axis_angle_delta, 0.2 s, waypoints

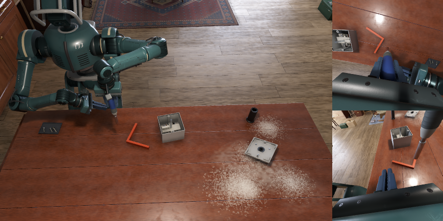R 342 170 175, -15 80 -59, 98 20 3, 3. L 429 242 295, 0 -1 -100, -1 -100 1, 29. Base. Camera 1171 470 1121, -64 2 -77, 4 100 -1

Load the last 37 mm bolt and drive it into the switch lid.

right position: 0.0 -2.3 -0.6; rotation: -0.30 -0.79 0.53 9.4; gripper: 0.7
left position: 0.0 0.0 0.1; gripper: 0.0
base: 0.0 0.0 0.0
